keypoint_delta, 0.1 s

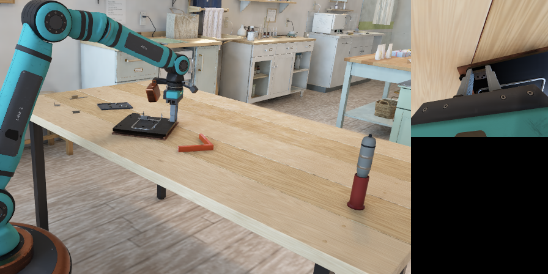R -99 498 1679, 0 100 -1, -16 -1 -99, 28. Base. Camera 1297, 2 32 95, 100 -7 0

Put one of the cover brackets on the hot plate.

R499501500497500473506501528
